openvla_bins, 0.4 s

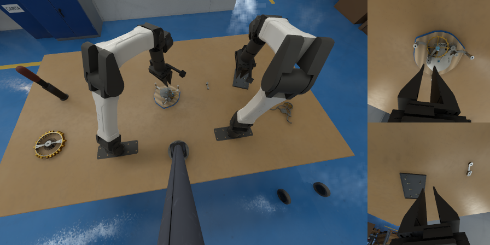R 296 -246 657, -1 19 98, -100 5 -2, 21. L -84 -212 674, -1 38 92, -61 73 -31, 21. Camera 621, 0 -39 -92

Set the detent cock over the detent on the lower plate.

128 128 128 128 128 128 74 128 127 126 127 128 128 73
